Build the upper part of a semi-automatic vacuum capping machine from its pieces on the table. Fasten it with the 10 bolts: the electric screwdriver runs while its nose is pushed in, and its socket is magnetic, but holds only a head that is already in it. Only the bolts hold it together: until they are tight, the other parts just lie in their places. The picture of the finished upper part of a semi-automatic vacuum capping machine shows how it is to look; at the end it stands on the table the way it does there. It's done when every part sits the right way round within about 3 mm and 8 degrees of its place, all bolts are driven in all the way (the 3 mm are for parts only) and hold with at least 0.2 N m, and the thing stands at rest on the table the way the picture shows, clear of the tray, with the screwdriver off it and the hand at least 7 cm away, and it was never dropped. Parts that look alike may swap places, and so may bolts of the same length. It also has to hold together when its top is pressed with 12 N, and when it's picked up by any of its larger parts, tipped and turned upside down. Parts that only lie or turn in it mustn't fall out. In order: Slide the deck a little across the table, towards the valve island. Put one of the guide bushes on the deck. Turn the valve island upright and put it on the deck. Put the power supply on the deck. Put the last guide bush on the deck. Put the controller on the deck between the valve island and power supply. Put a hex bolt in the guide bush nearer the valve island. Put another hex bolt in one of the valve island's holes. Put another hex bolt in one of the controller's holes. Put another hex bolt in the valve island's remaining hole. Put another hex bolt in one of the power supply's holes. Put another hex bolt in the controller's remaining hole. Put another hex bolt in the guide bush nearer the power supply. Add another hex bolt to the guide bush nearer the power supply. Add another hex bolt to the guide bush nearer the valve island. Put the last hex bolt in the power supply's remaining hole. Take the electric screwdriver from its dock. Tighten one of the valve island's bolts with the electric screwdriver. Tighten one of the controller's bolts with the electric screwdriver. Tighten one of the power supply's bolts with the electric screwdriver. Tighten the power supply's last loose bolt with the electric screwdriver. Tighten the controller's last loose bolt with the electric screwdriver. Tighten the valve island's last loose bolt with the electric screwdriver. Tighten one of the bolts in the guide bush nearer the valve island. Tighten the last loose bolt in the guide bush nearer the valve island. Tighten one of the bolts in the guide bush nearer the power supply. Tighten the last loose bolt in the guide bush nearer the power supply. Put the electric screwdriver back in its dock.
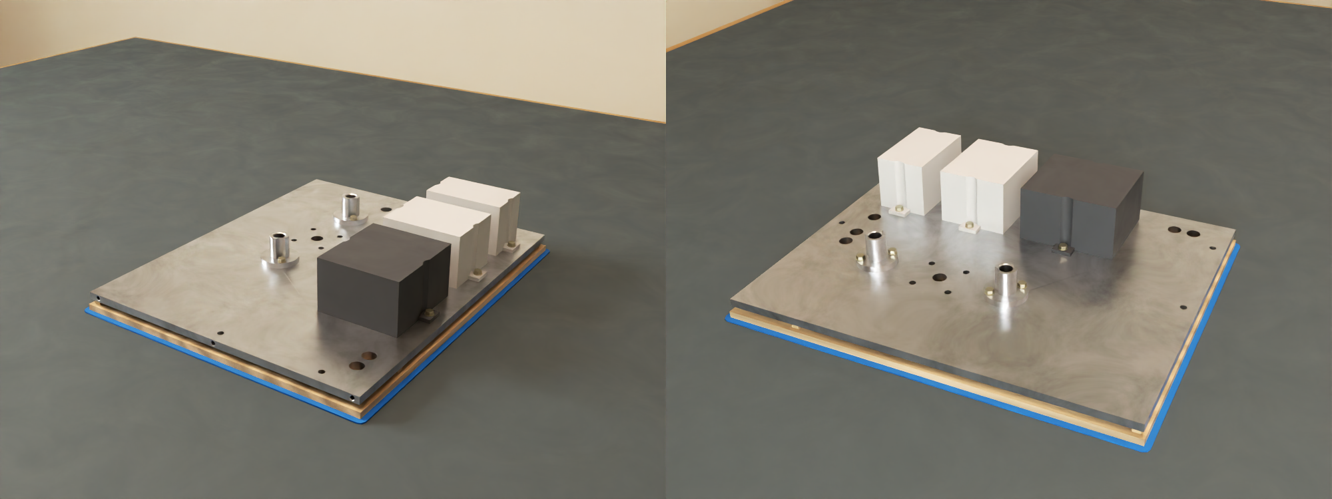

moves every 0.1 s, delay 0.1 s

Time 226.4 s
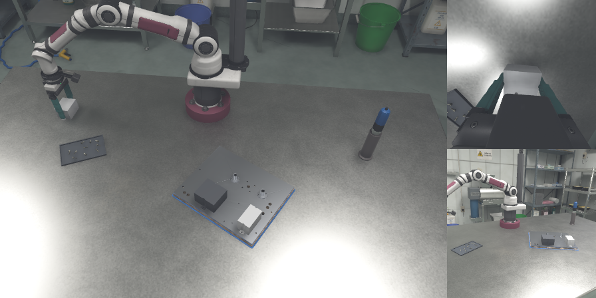C549 R353744504499600500519500598066

R500501500500500500490
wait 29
R501499500
R502496500
R503491497497499500500
R506486494493498499500
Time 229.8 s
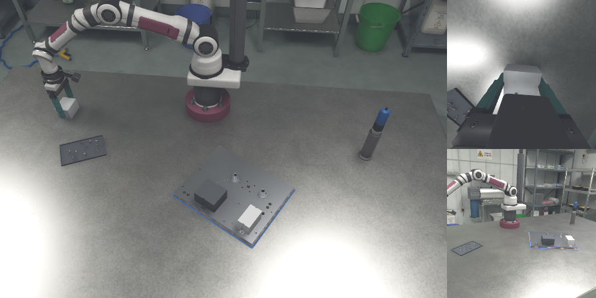C549 R354742504498600498519502598066

R512482490489496498500
R518480485485494498500
R523479482481493498500
R525478480478492497500
R526477480477492497500
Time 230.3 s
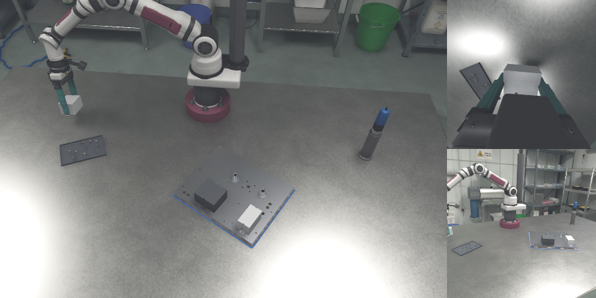C549 R364732496504595469508530595066

R527476480477491497500
R528476479476491497500
R528476480476491497500
R527475481477491497500
R527474480477491497500
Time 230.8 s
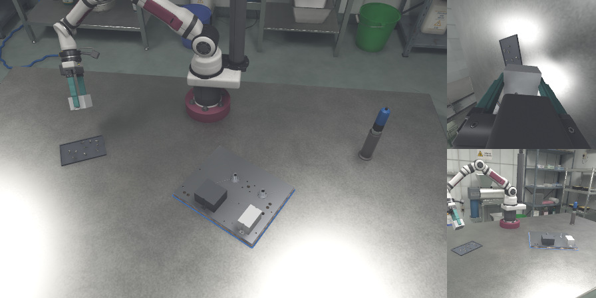C549 R379719485516574434497567574066

R527474481476491497500
R526473481476491497500
R526474482477491497500
R526474483477491498500
R524476485479492498500
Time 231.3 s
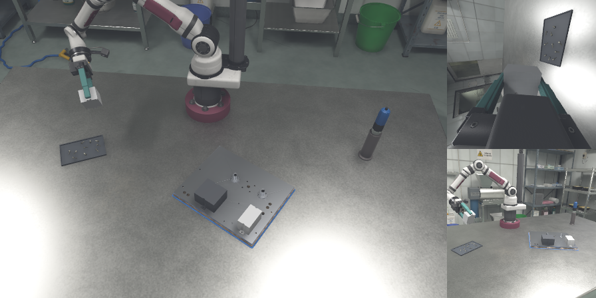C549 R395704474532537413490593536066

R521480488482493498500
R515485492487495498500
R509490495491497498500
R505495497
hold
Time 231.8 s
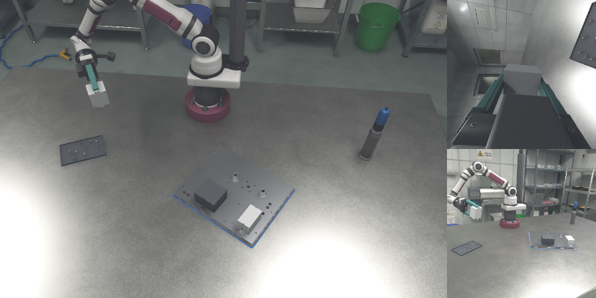C549 R401698471538520410491598518066

R500499500499500500500
R500500500
hold
hold
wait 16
R503500498500498501500
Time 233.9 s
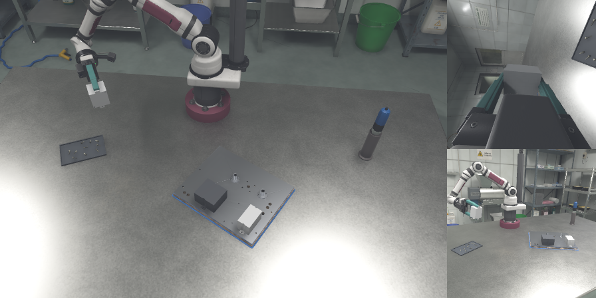C549 R402698471538520410491598518066

R508502495500496503500
R517504489501493507500
R527506483501489510500
R534508478502486513500
R538510475502483516500
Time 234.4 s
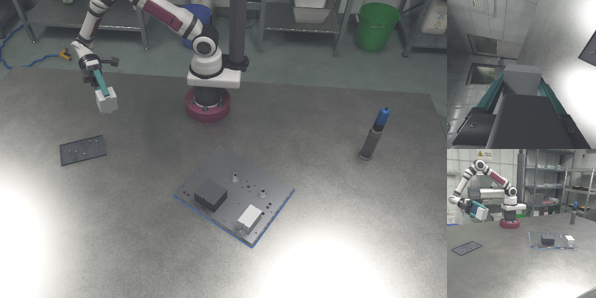C549 R413701463549528417474595516065

R541511473502481518500
R542512471502481518500
R542511470503481518500
R542510470502481518500
R541510470502481518500
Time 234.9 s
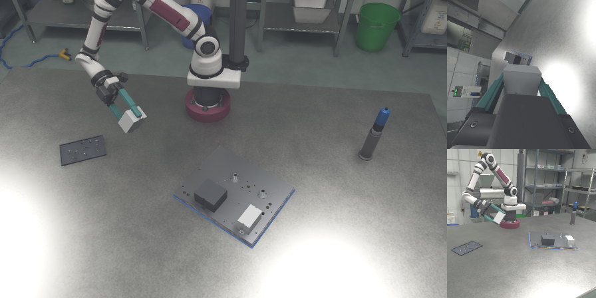C549 R435708448562550439440580504066

R541510470502481518500
R541510471502481518500
R540509472502481517500
R540509472502481517500
R541509471501481518500
